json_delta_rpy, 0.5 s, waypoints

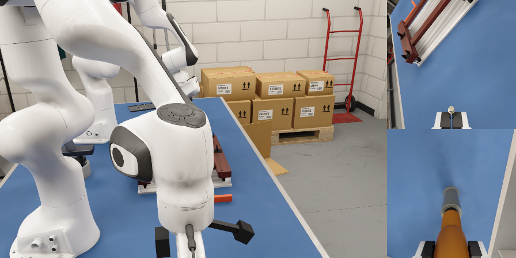R 349 -692 177, 0 -1 -100, 0 -100 1, 35. L 431 380 110, -1 -77 -64, -69 47 -56, 2. Camera 319 -1138 618, 9 92 -38, 99 -11 -3

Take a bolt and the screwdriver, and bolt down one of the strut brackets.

{"right": {"position": {"x": 0.2, "y": -0.1, "z": -0.2}, "grip": 0.00}, "left": {"position": {"x": -20.2, "y": -129.6, "z": 22.9}, "rotation": {"roll": -13.9, "pitch": 28.2, "yaw": 13.0}, "grip": 0.00}}
